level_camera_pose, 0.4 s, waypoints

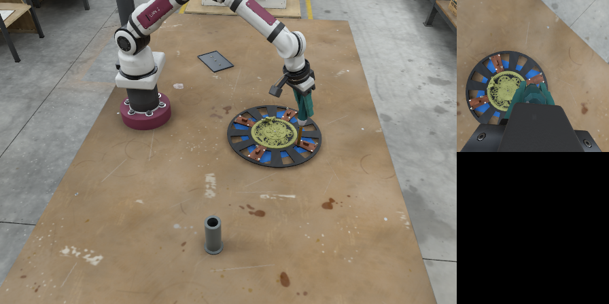R 228 655 869, 31 93 18, 54 -1 -84, 28. Camera 1563, 0 69 72, 100 0 0
R557664467531593518554499416028

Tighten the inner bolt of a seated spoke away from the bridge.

R557665467531593518554498416000
